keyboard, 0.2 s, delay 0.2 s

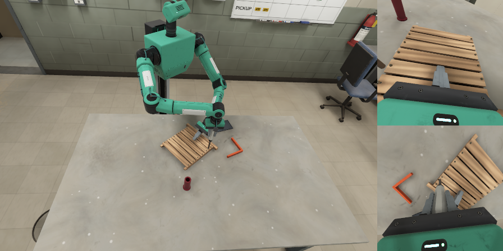R 220 934 813, 0 100 0, -100 -1 -6, 27. L 125 1085 894, -60 56 -57, -69 0 72, 0. Base. Camera 1127, 6 73 68, 100 -8 0

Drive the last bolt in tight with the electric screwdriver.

R> d2 w2 x13
